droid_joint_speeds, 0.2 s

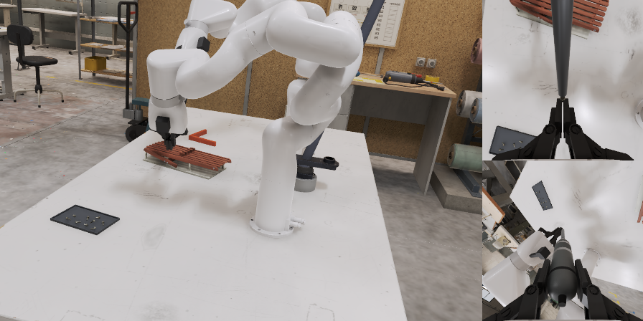R joints 56 -2 -11 110 39 51 52, 397 128 355, -6 64 -77, -48 -69 -54, 35. L joints 24 -31 -32 151 12 56 -95, 381 296 194, 4 -43 -90, -100 -9 0, 2. Camera -16 1429 593, 15 -93 -35, -97 -20 10

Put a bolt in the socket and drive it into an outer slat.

[0.00, 0.00, 0.00, 0.00, 0.00, 0.00, 0.00, 0.78, 0.01, -0.03, 0.05, -0.05, 0.00, 0.06, 0.07, 1.00]
